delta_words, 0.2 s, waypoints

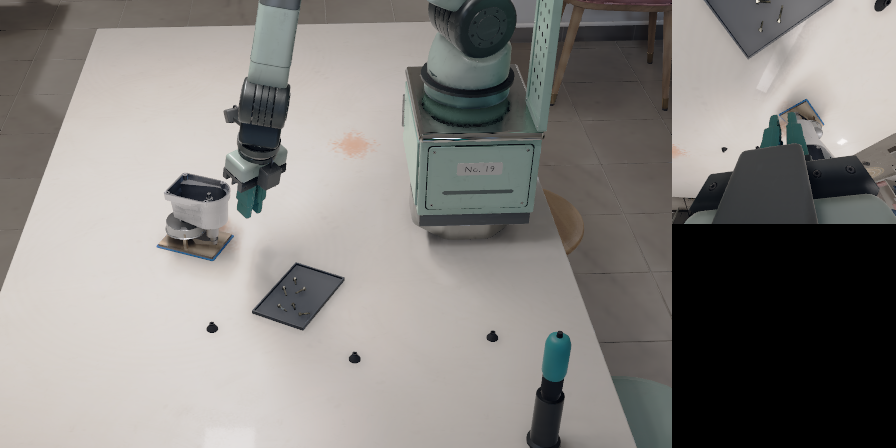R -152 975 1446, -17 97 17, -73 -1 -69, 12. Camera 1091, 0 57 82, 100 1 0

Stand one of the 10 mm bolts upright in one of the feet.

R right 19 down 17 near 13 tipnear 10 cw 7 tipright 8 close 2
